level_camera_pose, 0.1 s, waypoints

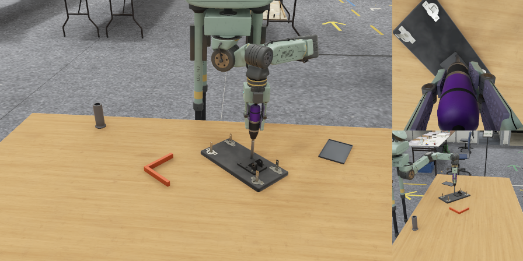R 198 618 1128, 1 100 0, 100 -1 0, 36. Base. Camera 788, 0 50 87, 100 1 0
R550655532501600500600499500036 B500500500

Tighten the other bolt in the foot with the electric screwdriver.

R550655532501600501600499500020
